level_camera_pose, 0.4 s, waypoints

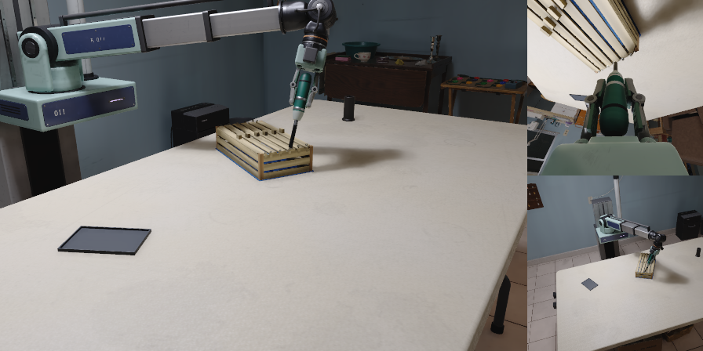R 94 260 1253, -24 92 -31, 96 18 -19, 30. Base. Camera 449, 0 35 94, 100 1 0
R523565563476592469596518481030 B500500500

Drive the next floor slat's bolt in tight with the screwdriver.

R522560560488598484598510484000
